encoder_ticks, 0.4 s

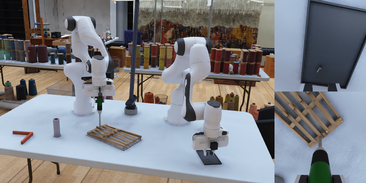R joints 33 -18 7 159 3 40 -166, 351 -124 209, 0 0 -100, 39 -92 0, 32. L joints -17 29 -4 126 4 25 3, 570 565 50, 0 0 -100, -46 89 0, 22. Camera 1976 465 808, -93 -20 -30, -21 98 2
2422,1841,2125,3853,2082,2500,160,32,1850,2378,2002,3483,2095,2332,2080,22

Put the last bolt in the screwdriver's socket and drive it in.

2423,1844,2124,3859,2084,2488,157,0,1809,2375,2042,3481,2053,2338,1918,22
